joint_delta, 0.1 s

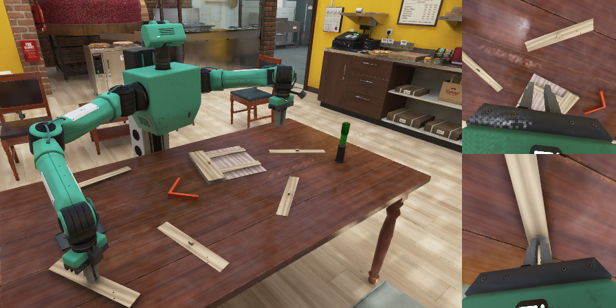R joints 84 72 -100 62 -85 75 -26, 569 -712 34, 0 -1 -100, -27 96 -1, 7. L joints 97 32 -80 88 95 -103 50, 632 149 275, 0 0 -100, -12 -99 0, 22. Torso joints 552. Base. Camera 1271 -939 747, -57 69 -45, 76 65 1

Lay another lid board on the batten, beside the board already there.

R521532507598474521536493 B500500500
